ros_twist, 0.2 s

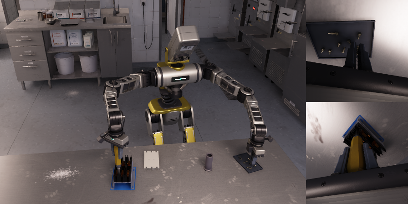R 532 -475 968, 0 -1 -100, -78 -63 0, 28. L 592 258 800, 0 0 -100, 98 -18 0, 6. Base. Camera 1615 -610 1864, -84 24 -49, 28 96 0

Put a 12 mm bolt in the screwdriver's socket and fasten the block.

right_twist: {linear: {x: 0.001, y: 0.002, z: -0.001}, angular: {x: 0.00, y: 0.00, z: 0.00}}
right_gripper: {position: 0.000}
left_twist: {linear: {x: 0.000, y: 0.000, z: 0.000}, angular: {x: 0.00, y: 0.00, z: 0.00}}
left_gripper: {position: 0.008}
cmd_vel: {linear: {x: 0.000, y: 0.000}, angular: {z: 0.00}}
